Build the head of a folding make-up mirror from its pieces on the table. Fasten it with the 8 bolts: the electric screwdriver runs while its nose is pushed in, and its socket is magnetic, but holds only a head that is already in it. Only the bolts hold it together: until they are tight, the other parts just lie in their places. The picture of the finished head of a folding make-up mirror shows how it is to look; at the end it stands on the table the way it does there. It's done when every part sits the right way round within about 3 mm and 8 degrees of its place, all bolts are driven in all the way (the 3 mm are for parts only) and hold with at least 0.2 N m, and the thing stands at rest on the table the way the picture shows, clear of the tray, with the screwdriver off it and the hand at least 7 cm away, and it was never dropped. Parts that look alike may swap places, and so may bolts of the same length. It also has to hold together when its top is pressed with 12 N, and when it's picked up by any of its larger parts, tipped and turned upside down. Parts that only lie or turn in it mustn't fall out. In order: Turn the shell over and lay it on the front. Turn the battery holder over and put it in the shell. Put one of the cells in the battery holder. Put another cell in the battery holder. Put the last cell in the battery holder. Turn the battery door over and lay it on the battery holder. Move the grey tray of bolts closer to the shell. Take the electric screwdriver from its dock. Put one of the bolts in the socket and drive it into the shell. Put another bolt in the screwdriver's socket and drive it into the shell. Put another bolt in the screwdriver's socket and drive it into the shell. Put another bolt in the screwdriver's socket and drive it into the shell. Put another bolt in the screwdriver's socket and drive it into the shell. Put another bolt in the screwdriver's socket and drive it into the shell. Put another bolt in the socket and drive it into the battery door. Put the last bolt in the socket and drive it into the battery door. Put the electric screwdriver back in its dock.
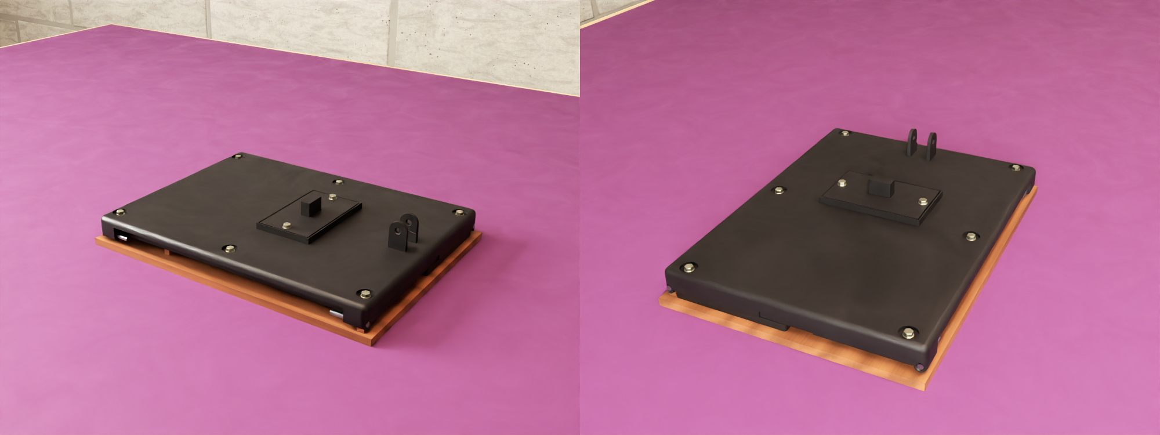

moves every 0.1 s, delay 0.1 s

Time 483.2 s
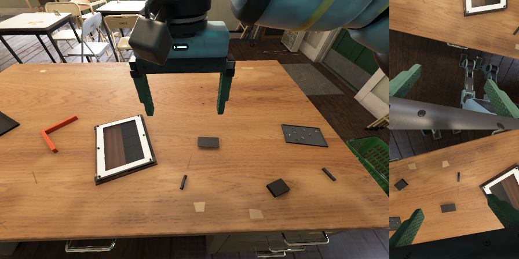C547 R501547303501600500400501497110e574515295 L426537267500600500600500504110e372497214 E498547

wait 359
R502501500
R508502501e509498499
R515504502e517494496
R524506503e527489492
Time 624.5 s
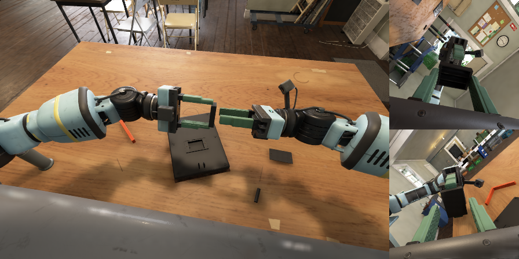C554 R522576315401499515512550586051e632559255 L515577316599503485510414549052e392568289 E509554

R530501494502500498500 L493521505505501521500
R533502494505499495500 L495527505507501526500
R533504494509499491500e514482482 L497530506508501529500
R530506493513498487500 L497531506507501531500
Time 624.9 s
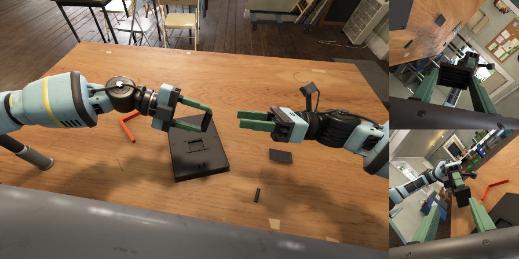C554 R536577313401505514515545588051e639554247 L512588318592536485539418542052e394550296 E509554

R526508492517496482500 L496530506507502531500
R524509493520495479500 L495529507507502531500e541443520
R523509493521493478500e507479489 L494529507507502532500
R523508493520492478500 L493528506507502532500
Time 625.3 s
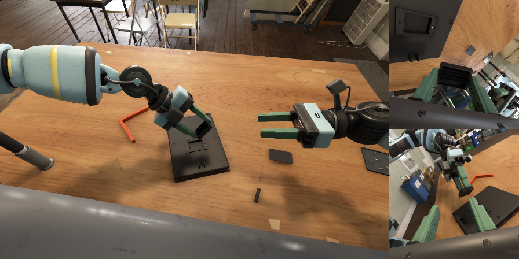C554 R547580309405528513517515597051e643544240 L510600321565575489574441533052e411525304 E509554

R523506495520490478500 L493526507507503531500e557468509
R524511494519488478500 L492530506506503531500e552490509
R524508494518487478500 L493526507506502528500e545503508
R524507493517486478500 L495523506505502523500
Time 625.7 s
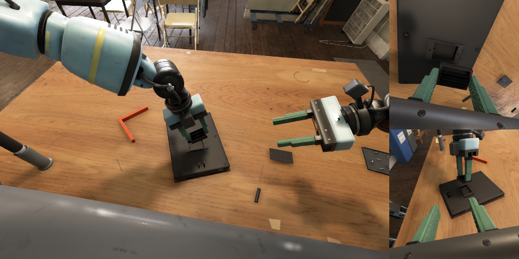C554 R556584307415551511503484599051e644539238 L507612324529596494593474526052e429518307 E509554

R525510492515484478500 L496526501503502517500e530516505
R525506494515482479500 L499519501502501510500e517518504
R525508493514481479500 L499515499501500505500
R524508493512480479500 L499508500
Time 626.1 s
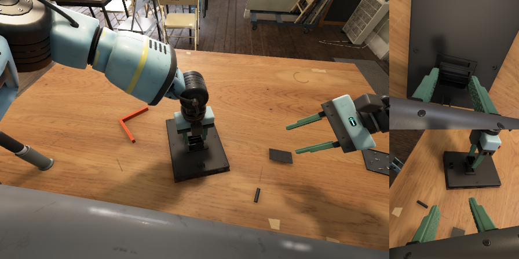C554 R569588304436576508467463587051e645534235 L505623326501600499597499523052e443525310 E509554

R525508493510479479500 L499505499
R525507493509478479500 L501501499
R525506493507477480500
R526506492506477480500
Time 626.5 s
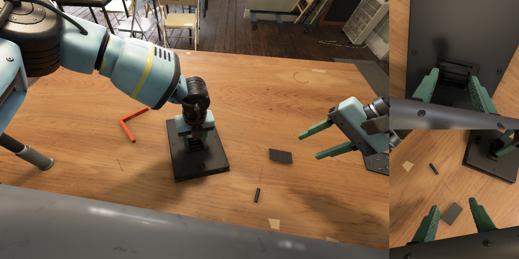C554 R579591301457590505434465567051e645532235 L505624325501600500597499523052e443525310 E509554

R526505493504476480500e498492503 L500500500
R525505494502476481500 Le499502500
R522505495501479484500
R518505495500483487500
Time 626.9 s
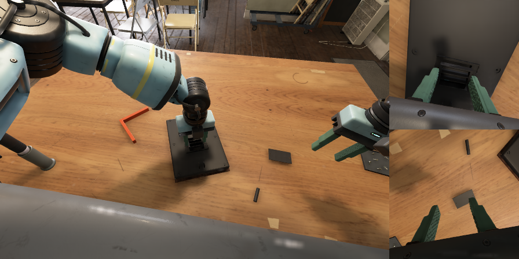C554 R592595298487599500406488531051e644531237 L505626326501600500597499523052e443528310 E509554

R513501497500488490500
R508501498500493494500
R503500500500497497500
R501500500500499499500
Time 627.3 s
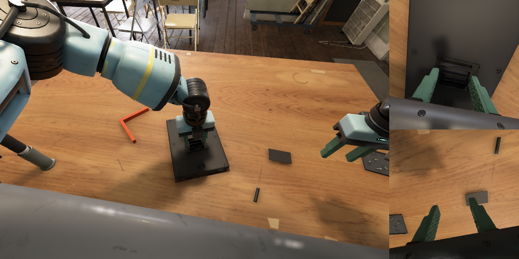C554 R597596297500600499401500516051e644530238 L505626326501600500597499523052e443527310 E509554

R500500500
hold
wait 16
L500501500501500500500
L501503501504501498500e496502500
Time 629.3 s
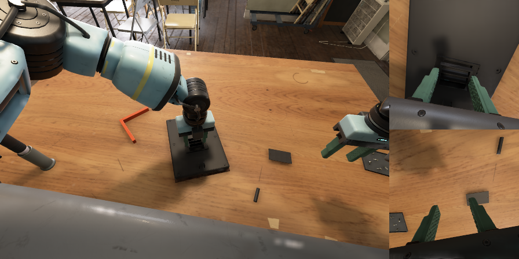C554 R597596297500600499401501515051e644530238 L505626326501600500597499523052e443527310 E509554

L502505501506501496500
L503506500505500496500e494506501
L501507499503500498500
hold
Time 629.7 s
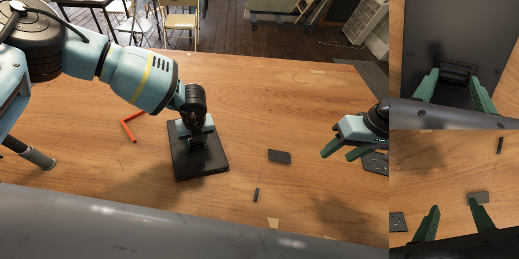C554 R597596297500600499401501515051e644531238 L506628326505600507597493522052e441530311 E509554

L500500500
L499500498
L499501498
L499501499499500500500
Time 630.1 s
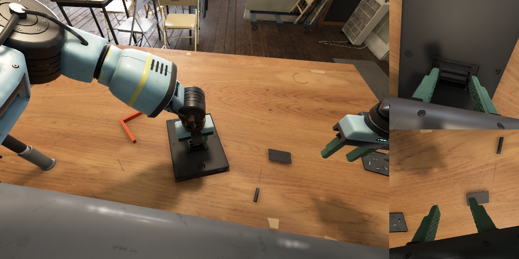C554 R597596297500600499401501515051e644530238 L506629326506600508597493522052e441529311 E509554

L499501499498500501500
L499501499497500502500
L500502499496500503500
L499502499496500503500
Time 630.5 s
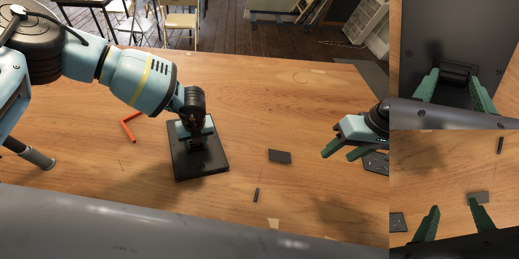C554 R597596297500600499401501515051e644530238 L506629326505600505597494522052e441530311 E509554

L499502499496500503500
L499502499497500502500
L499502500
hold
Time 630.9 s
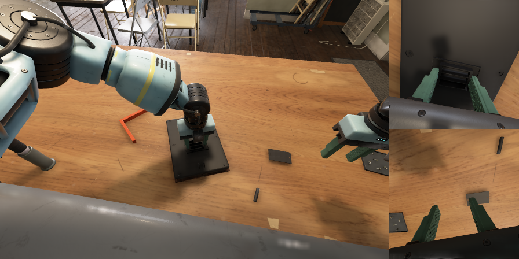C554 R597596297500600499401501515051e644531238 L506630326501600500598499522052e443532311 E509554

hold
L499501500
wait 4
L499502500
L499503500
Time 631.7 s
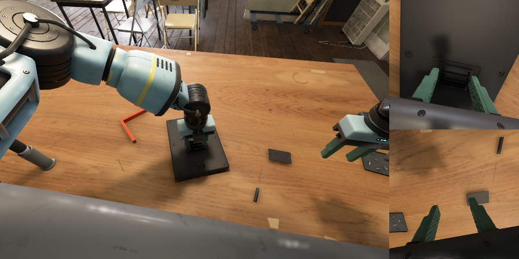C554 R597596297500600499401501515051e644531238 L506630326501600500598499522052e443532311 E509554

L499503500
hold
hold
hold
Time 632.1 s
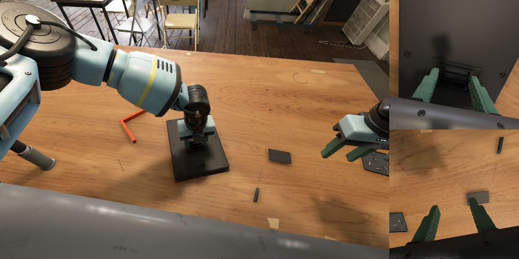C554 R597596297500600499401501515051e644531238 L506631326501600500598499522052e443533311 E509554

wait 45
R497501499500503500500
R494503498500507500500 L499500500500500501514
R489506497500514500500 L499500500500500501504
R484509496500520500500
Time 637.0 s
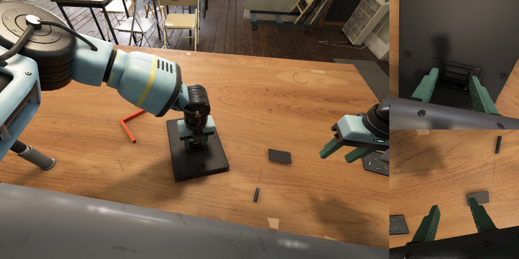C554 R595597297500600499403501523051e643531239 L506631326501600500598499522059e443533311 E509554

R480511494500525500500
R479512492500528500500 L500500500
R478513492500530500500 L500496500
R477513493500530500504e494501514 L500492500
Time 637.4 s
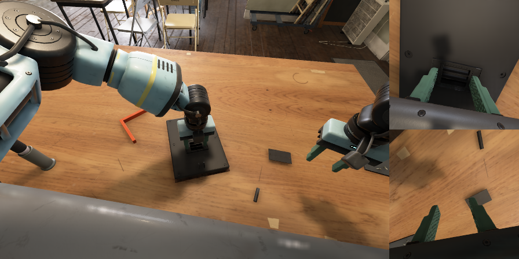C554 R586602294501600499419501559051e641532244 L506631326500600500598500522056e443533311 E509554

R476513492500530501500 L499486500
R476513492500531501500 L496483500
R476514492500531500500e491503518 L487481499
R476513493500531500500 L478479499
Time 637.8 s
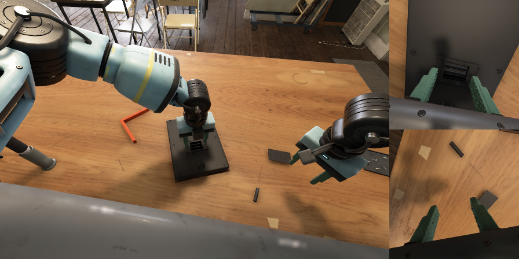C554 R576608291500600499454501589055e638534252 L504625326500600500598500522056e439528311 E509554

R476513493500530500500 L467479499
R476513493501530500500 L460479499
R477515492500530500500 L456483497
R478515492500530500500e487509517 L454484497499500500484e452494486
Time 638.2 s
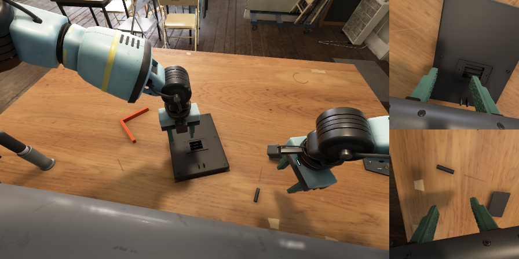C554 R565614287501600499499501600055e632537259 L489615325500600500598500522056e422521307 E509554

R480516493500527500500 L453485497
R483517494500523500500 L453485498500500500500
R488520496500516500500 L454485497e452506477
R492519498501510501500e493512508 L455482497
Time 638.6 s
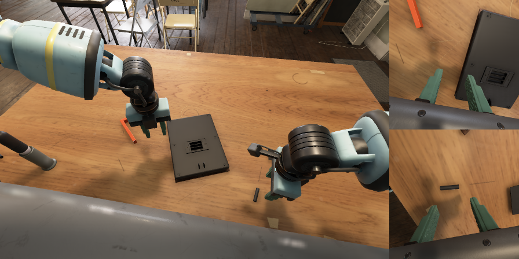C554 R557622284501600499536500593055e627544266 L468609324501600500598499522040e400521298 E509554

R496517498500505500500 L454481496500500501500e457503471
R498512501 L455478498
R500512499 L458486496
R500504501 L465485498e472509474
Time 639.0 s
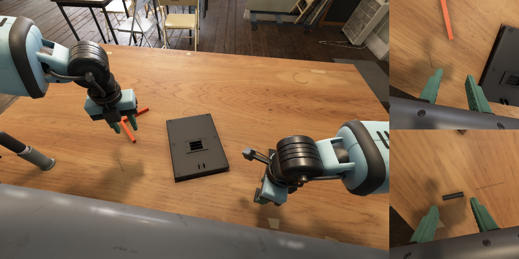C554 R556628284501600499542500591055e625546267 L448600322501600500598499522040e382522284 E509554

L475489499
R500501500 L484494500
L492497500
hold
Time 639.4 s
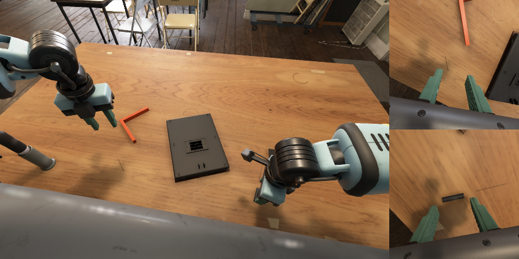C554 R556629284501600499542500591055e625547267 L438596321500600500598500522040e376525278 E509554

hold
hold
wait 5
R500502500
R500506499
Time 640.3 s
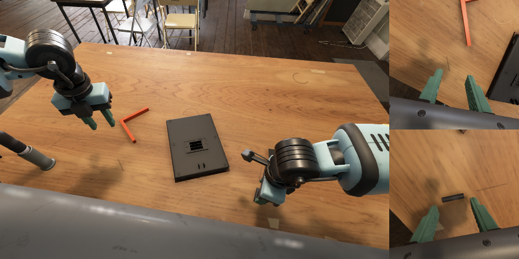C554 R556629284501600499542500591055e625547267 L438596321500600500598500522040e376525278 E509554

R499511499
R499515499500499500500
R500515500
R500512500
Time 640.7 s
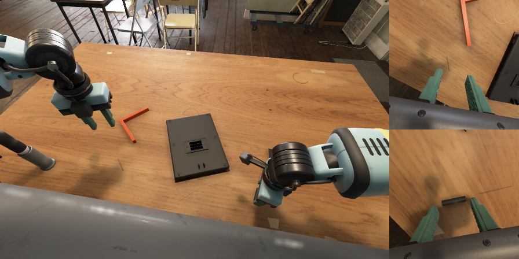C554 R555635284501600499541500591055e624550268 L438596321500600500598500522040e376525278 E509554

R500508500
hold
hold
R500500500500500501460
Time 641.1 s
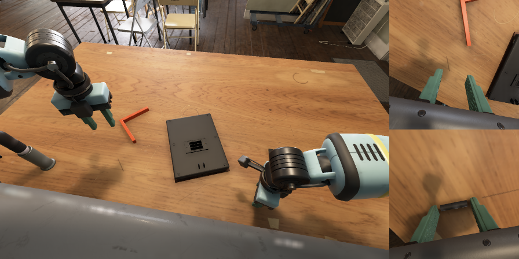C554 R555638284501600499541500591055e624552268 L438596321500600500598500522040e376525278 E509554

R500500500500500501460
R501500500500500500460
R501500500500500499490
R500500500500500500490
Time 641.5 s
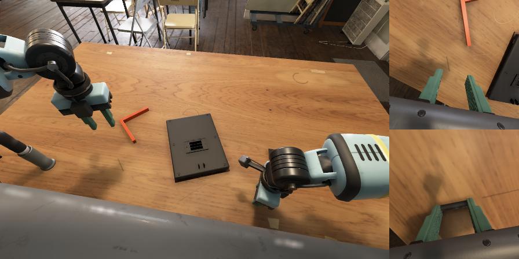C554 R556638284500600499541500591044e624552268 L438596321500600500598500522040e376525278 E509554

R500500500500500500490
R500500500
hold
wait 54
R500498500
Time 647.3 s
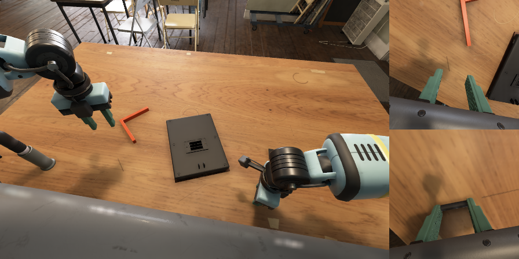C554 R556638284501600499541500591044e624552268 L438596321500600500598500522040e376525278 E509554

R500495500
R500488500
R500480500
R499474502500501500500
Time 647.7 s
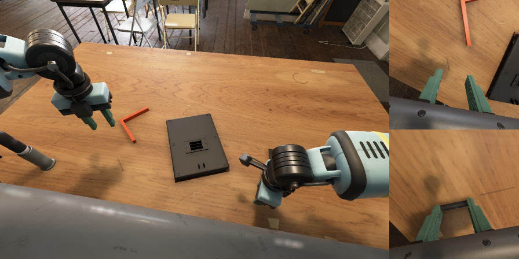C554 R556632284500600500541500591044e625549267 L438596321500600500598500522040e376525278 E509554

R496471503500502500500e500482502
R490473508500505500500
R484477514500508500500
R476485521500512500500
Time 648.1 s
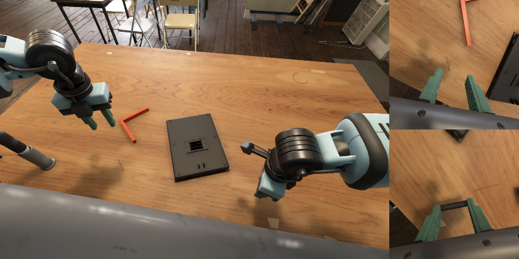C554 R551621287500600500548500588044e623543270 L438596321500600500598500522040e376525278 E509554

R470493527500516500500
R467499529500518500500e467502526
R466500531500518500500
R465499531500518500500 L500500500
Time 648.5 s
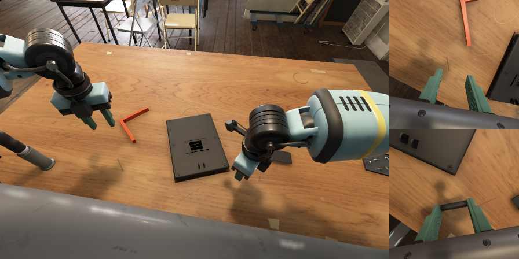C554 R537618299501600499569500573044e609543280 L438595321500600500598500522040e376524278 E509554

R465499529501518500500
R465500529501519500500
R465501530501519501500
R465502530501518501500
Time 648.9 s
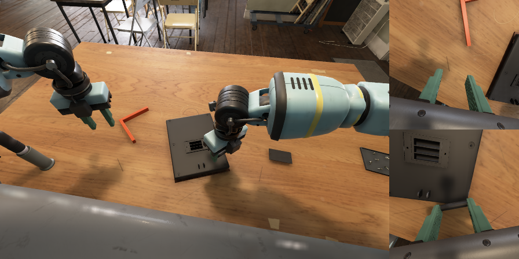C554 R522618313501600499587500550044e592545288 L438595321500600500598500522040e376524278 E509554

R466503531500518500500e458503510
R469505528500516500500
R475508523501513500500
R483512516501509500500
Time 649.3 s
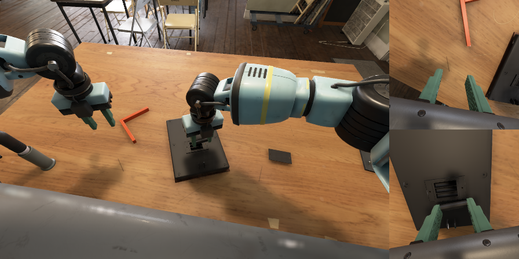C554 R508621325501600499596500527044e575549291 L438596321500600500598500522040e377525278 E509554

R489513510501505500500
R495512505501503500500
R499509502
R500506500
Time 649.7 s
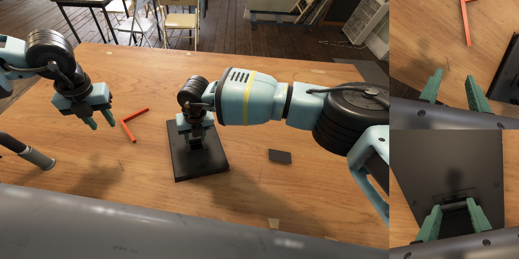C554 R505626328501600500598499522044e570552292 L438596321500600500598500522040e376525278 E509554

hold
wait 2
R501500500
hold
hold
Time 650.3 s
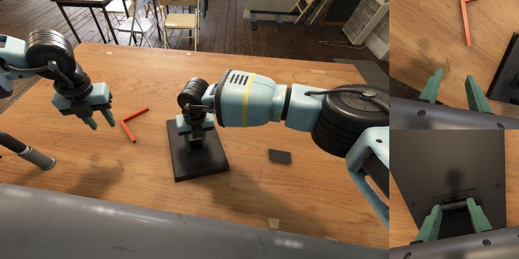C554 R505627328501600500598499522044e570552291 L438596321500600500598500522040e376525278 E509554

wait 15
R500502500
R500504501
R501506501500500501500
R501507501
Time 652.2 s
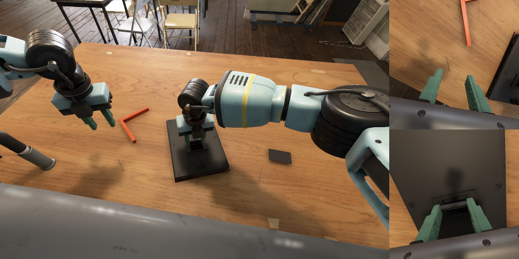C554 R505628328501600500598500522044e570553291 L438596321500600500598500522040e376525278 E509554

R501506501
R500504501
R500503500
hold
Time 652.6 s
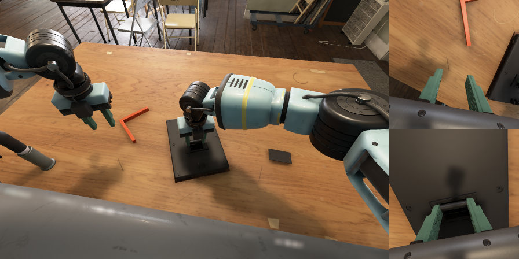C554 R506630328500600500598500522044e570555291 L438596321500600500598500522040e376525278 E509554

R501500500
R501500500
hold
hold
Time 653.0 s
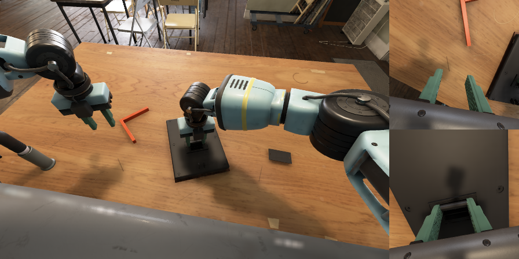C554 R506631328500600500598500522044e570555291 L438596321500600500598500522040e376525278 E509554

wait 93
R500500500500500500515
R500500500500500500506
hold
hold
